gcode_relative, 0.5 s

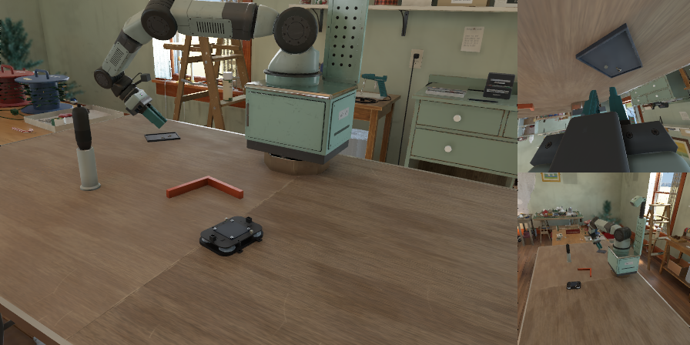R 63 -491 65, -35 63 -69, -87 -49 0, 22. Camera 1023 477 414, -80 -48 -37, -52 85 3

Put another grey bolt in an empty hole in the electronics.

G91 G1 X-6.5 Y-4.5 Z-27.3 A0.5 B0.1 C-1.7 S22.1
